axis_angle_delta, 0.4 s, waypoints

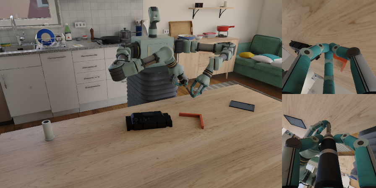R 426 10 180, -1 58 -82, -99 -13 -8, 24, tips 0 -21 145, 17 9 145, -17 8 145. L 431 95 79, 0 -58 -81, 1 81 -58, 0, tips 0 7 147, 4 -3 146, -4 -3 146. Base. Camera 1375 -708 625, -83 38 -41, 42 91 -1

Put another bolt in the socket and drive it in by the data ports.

right position: 0.2 0.0 -0.5; gripper: 0.9; thumb: 0.2 2.3 -1.3; index: -2.4 -1.9 -1.8; middle: 1.9 -1.4 -1.3
left position: 0.0 0.0 0.0; gripper: 1.4; thumb: 0.0 -1.7 -1.0; index: -1.9 1.2 -1.4; middle: 1.9 1.2 -1.4
base: 0.0 0.0 0.0
